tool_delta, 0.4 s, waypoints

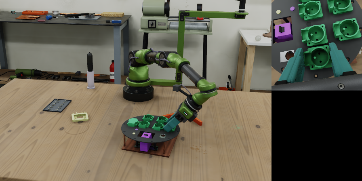R 138 621 1228, -61 76 20, 30 0 95, 48. Camera 1466, 0 36 93, 100 -1 0

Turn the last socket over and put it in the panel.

R499500501500500500515
